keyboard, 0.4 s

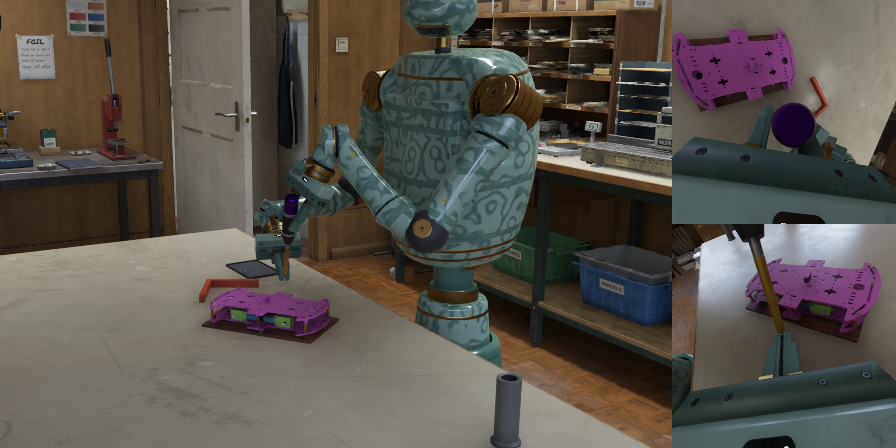R -120 559 1873, 20 51 -84, -97 0 -23, 2. L -104 414 1797, -49 87 3, -61 -37 70, 31. Base. Camera 626, 0 23 97, 100 -1 0

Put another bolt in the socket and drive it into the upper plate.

R> x2 L> f4 w1 x31
